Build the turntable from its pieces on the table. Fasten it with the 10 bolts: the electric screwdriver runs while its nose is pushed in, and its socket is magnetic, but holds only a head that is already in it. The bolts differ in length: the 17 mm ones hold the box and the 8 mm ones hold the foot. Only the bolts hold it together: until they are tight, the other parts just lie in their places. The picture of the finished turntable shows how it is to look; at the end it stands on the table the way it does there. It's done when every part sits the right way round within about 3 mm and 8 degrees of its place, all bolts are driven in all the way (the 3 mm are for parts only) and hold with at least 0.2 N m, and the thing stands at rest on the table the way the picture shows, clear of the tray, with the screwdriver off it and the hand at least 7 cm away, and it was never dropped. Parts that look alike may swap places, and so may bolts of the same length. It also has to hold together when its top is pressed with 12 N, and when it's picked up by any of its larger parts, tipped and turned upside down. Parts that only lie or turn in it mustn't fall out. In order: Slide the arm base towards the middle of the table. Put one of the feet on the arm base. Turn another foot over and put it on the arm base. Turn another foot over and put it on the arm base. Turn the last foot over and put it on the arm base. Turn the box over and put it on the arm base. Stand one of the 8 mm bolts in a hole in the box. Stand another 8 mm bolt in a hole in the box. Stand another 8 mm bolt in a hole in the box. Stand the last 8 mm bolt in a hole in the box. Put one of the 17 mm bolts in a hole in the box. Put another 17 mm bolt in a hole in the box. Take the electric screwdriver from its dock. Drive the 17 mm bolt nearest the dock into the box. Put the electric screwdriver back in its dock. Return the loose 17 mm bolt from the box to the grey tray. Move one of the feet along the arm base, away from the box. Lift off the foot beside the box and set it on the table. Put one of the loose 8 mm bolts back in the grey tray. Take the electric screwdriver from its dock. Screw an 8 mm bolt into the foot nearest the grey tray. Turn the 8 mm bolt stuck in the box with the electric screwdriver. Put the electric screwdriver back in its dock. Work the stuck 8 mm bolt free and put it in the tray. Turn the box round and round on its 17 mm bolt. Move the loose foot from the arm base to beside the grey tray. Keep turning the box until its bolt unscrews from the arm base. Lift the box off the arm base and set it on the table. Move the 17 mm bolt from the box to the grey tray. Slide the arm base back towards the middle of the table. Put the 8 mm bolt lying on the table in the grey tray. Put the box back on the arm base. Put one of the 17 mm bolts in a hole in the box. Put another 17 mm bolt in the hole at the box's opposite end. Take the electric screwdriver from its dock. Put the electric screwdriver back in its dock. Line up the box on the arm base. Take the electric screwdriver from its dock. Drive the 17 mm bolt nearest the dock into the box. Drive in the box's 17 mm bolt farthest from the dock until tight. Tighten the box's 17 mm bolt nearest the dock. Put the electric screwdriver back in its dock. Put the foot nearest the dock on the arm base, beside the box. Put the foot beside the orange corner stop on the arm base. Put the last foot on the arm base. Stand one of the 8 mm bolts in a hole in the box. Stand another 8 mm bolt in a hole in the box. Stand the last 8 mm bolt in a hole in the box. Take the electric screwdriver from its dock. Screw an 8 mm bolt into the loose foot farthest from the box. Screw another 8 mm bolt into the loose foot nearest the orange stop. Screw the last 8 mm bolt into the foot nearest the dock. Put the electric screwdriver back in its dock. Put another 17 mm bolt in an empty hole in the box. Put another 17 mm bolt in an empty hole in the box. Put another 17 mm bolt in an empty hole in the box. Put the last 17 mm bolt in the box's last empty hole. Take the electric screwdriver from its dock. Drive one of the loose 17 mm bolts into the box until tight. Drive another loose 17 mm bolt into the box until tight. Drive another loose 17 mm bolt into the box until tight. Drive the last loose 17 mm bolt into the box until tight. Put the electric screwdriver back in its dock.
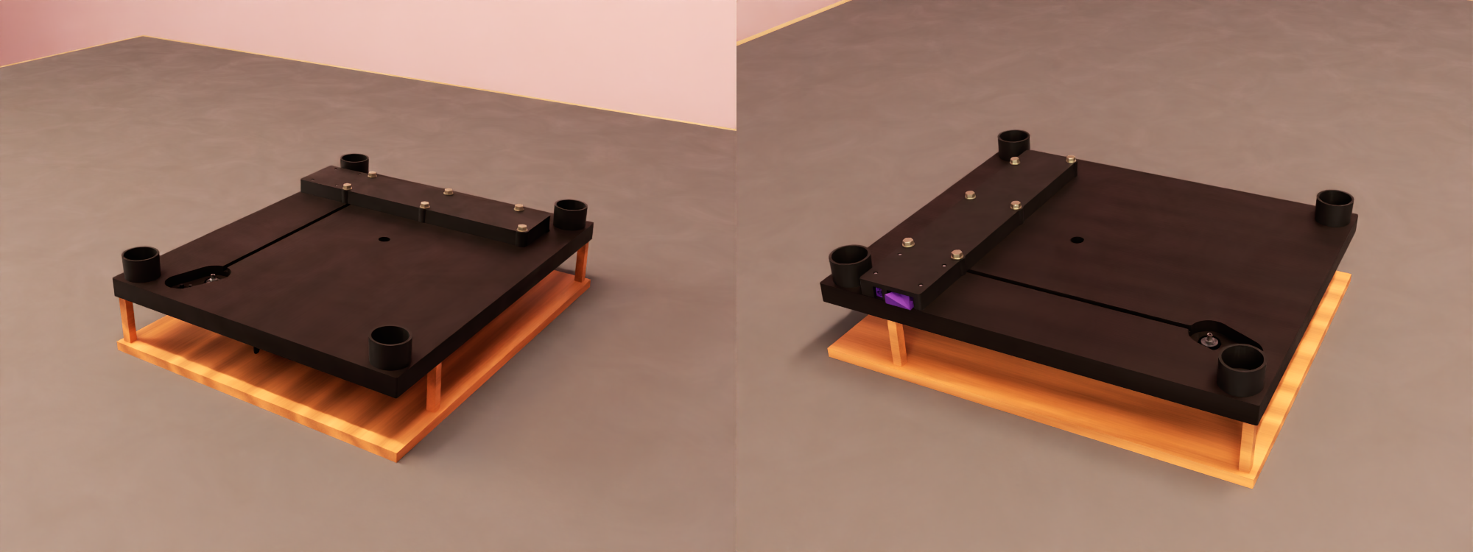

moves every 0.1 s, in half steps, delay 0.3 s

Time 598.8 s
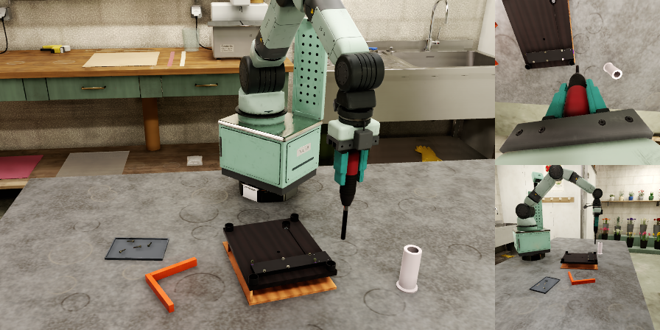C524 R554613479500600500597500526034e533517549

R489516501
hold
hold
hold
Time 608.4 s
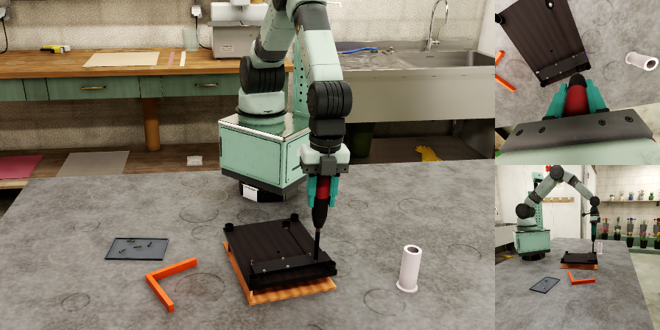C524 R545626479499600500600501506034e533521545

R497510504
R497510504
R498508501
R500506500
R498502501
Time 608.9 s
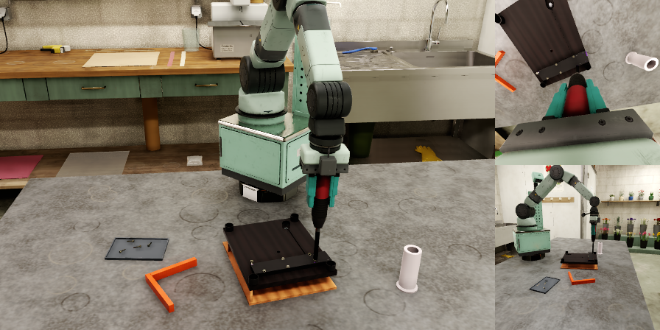C524 R545627479499600500600501506034e533521545

R500500500
hold
hold
hold
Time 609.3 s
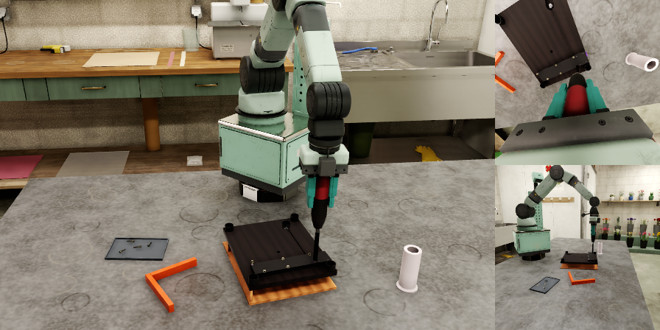C524 R545627480499600500600501507034e533521545

hold
hold
hold
hold
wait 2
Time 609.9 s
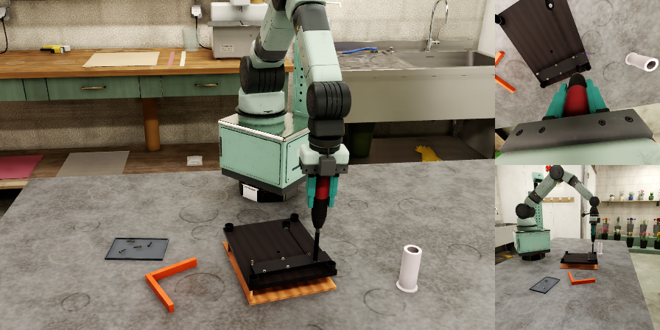C524 R545627479499600500600501507034e533521545

hold
hold
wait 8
R498504501
R500502500
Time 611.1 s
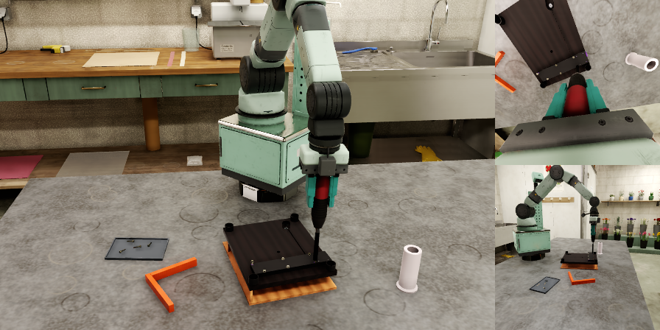C524 R545627479499600500600501507033e533521545

hold
hold
hold
hold
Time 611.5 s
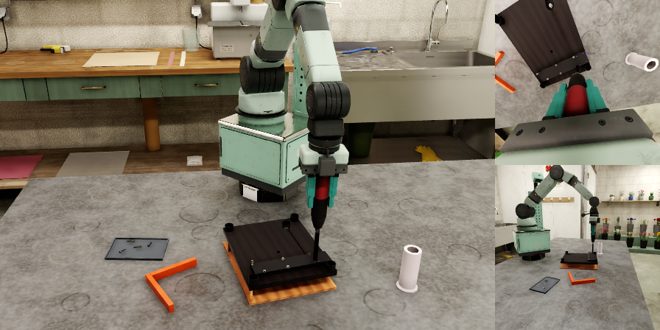C524 R545627479499600500600501507034e533521545

hold
hold
hold
hold
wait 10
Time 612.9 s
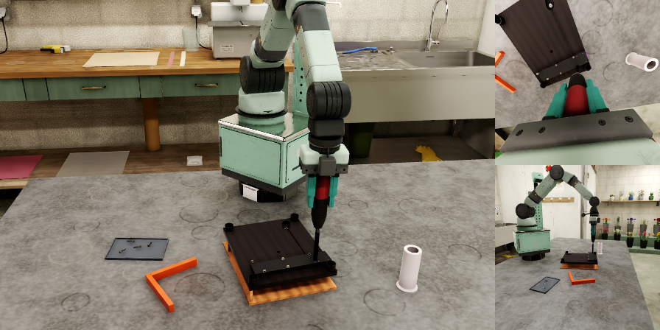C524 R545627479499600500600501507034e533521545

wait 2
R498502501
R497504504498500501500
R498504505497500499500
R499504503
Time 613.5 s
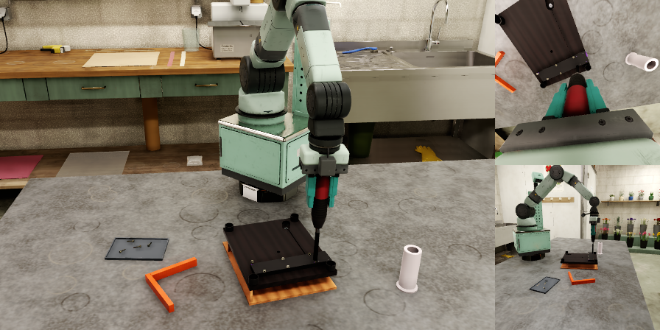C524 R545627479499600500600501507034e533521545

R498506501500500500500
hold
hold
hold
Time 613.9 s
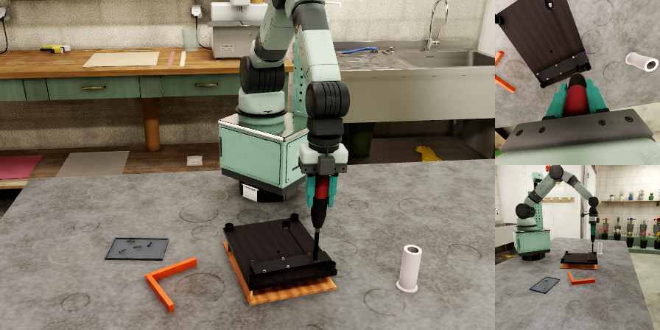C524 R545627480499600499600501507034e533520545

hold
hold
R500506500
hold
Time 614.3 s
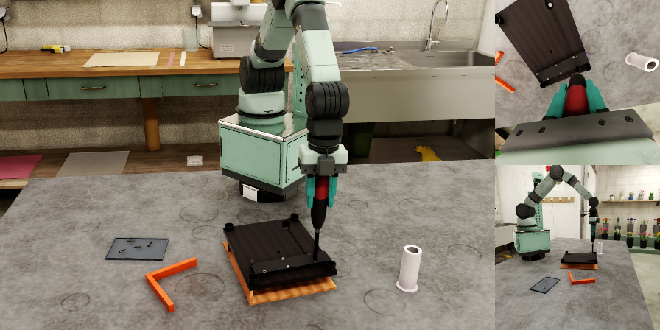C524 R545627480499600499600501507034e533520545

hold
hold
hold
R498506501
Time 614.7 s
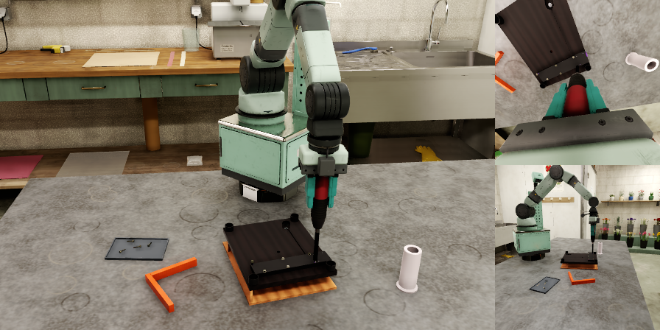C524 R545628480499600499600501507034e533520545

hold
hold
hold
hold
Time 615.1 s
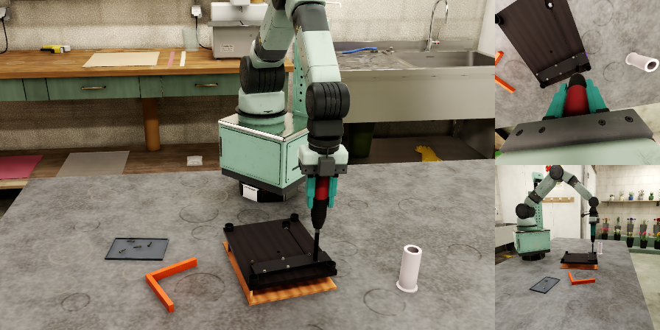C524 R545628480499600499600501507034e533520545

hold
hold
R498506501
hold
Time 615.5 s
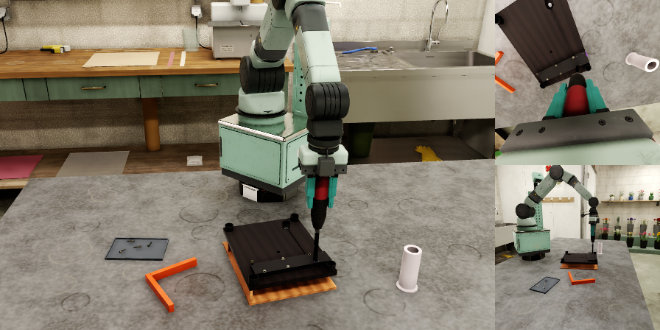C524 R545628480499600499600501507034e533520545

hold
hold
hold
R500506500
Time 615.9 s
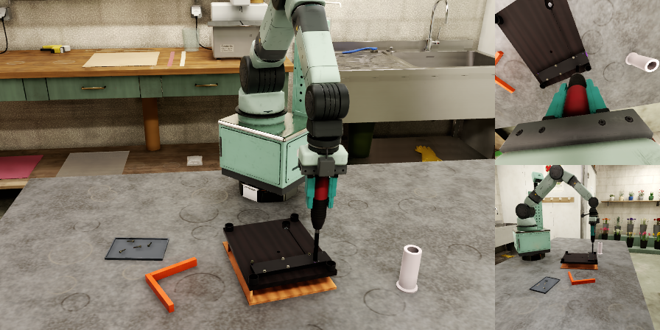C524 R545628480499600499600501507034e533520545

hold
hold
hold
hold
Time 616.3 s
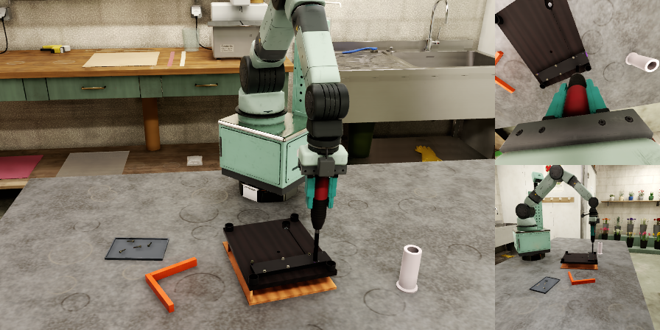C524 R545628480499600499600501507034e533520545

hold
hold
hold
hold
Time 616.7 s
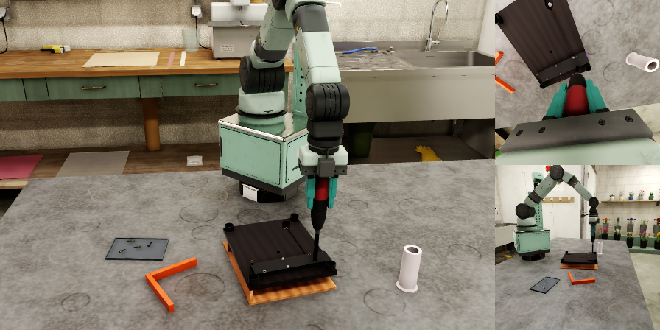C524 R545628480499600499600501507034e533520545

hold
hold
hold
Re467502491
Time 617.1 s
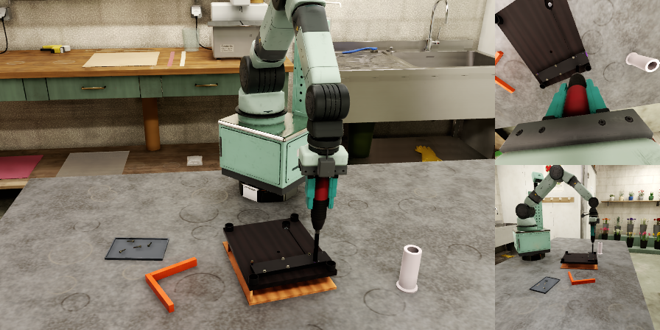C524 R545628480499600499600501507034e533520545

hold
R498504501
hold
hold
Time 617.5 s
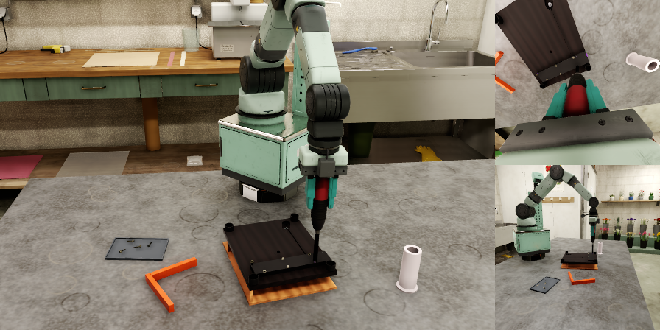C524 R545628480499600499600501507034e529520544

hold
hold
hold
hold
